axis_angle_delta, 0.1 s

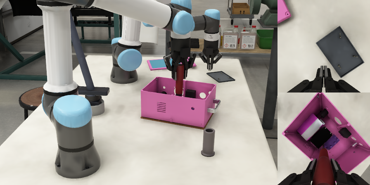R 376 -33 201, 0 0 -100, 87 50 0, 37. L 517 476 72, 1 9 -100, 98 -18 0, 2. Camera 427 -1422 690, -14 91 -38, 99 15 -2

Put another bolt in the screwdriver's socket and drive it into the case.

right position: 0.0 0.0 -0.4; rotation: 0.93 -0.35 -0.10 0.1; gripper: 2.7
left position: -1.1 -4.0 0.9; rotation: -0.97 0.25 -0.06 9.6; gripper: 0.0
